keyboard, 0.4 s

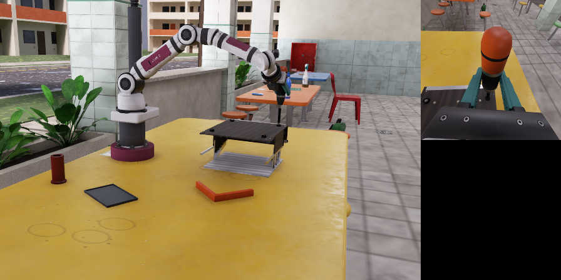R 283 162 1506, 42 50 76, 88 0 -48, 34. Camera 1193, 1 23 97, 100 -3 0

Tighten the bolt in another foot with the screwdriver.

> f3 x32
